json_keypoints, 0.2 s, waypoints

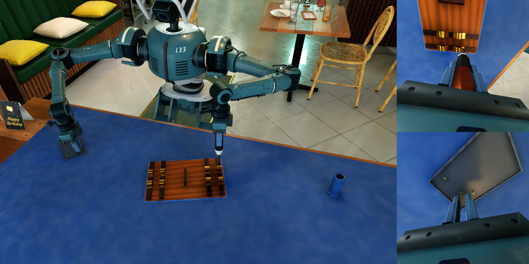R 474 -322 782, -3 6 -100, -93 -37 0, 13. L 394 309 922, 0 0 -100, -97 -23 0, 31. Base. Camera 1201 518 1663, -72 -26 -64, -32 95 -3
{"right": {"points": [477.4, -329.1, 901.2, 489.4, -315.8, 781.4, 458.7, -327.9, 781.6]}, "left": {"points": [394.1, 309.7, 1042.4, 369.4, 303.4, 922.4, 418.9, 314.8, 922.4]}, "base": [0.0, 0.0, 0.000]}

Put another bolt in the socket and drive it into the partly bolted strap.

{"right": {"points": [477.7, -328.7, 897.6, 489.8, -315.4, 777.8, 459.1, -327.5, 778.0]}, "left": {"points": [393.9, 310.1, 1038.8, 384.3, 307.0, 918.8, 403.8, 311.4, 918.8]}, "base": [0.1, 0.0, 0.000]}
